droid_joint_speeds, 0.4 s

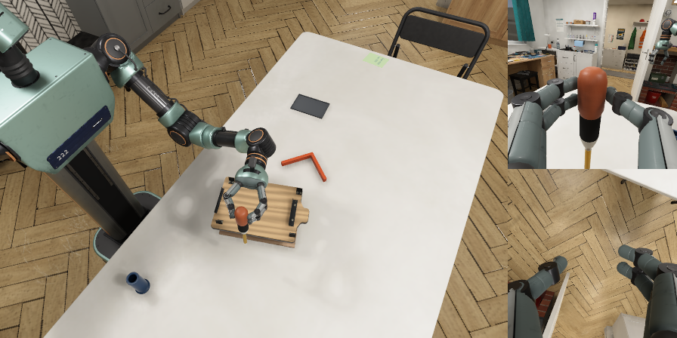R joints 47 66 52 44 -114 -58, 409 -730 264, 0 1 -100, 94 34 0, 62, tips 0 -40 146, 12 39 147, -12 38 146. L joints 37 1 76 85 -74 25, 666 25 324, 31 -95 1, -95 -31 2, 27, tips 0 22 145, 12 -22 146, -12 -23 146. Torso joints 671. Base. Camera 916 -261 1088, -32 46 -83, 86 51 -5

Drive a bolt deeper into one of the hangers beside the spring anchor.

[0.00, 0.00, -0.02, 0.00, 0.01, -0.01, 0.51, 0.000, 0.000, 0.000, 0.000, 0.000, 0.000, 0.000, 0.000, 0.000, -0.01, -0.01, 0.02, -0.01, 0.00, 0.01, 0.90, 0.000, 0.000, 0.000, 0.000, 0.000, 0.000, 0.000, 0.000, 0.000, 0.000, 0.147, 0.207, 0.003]
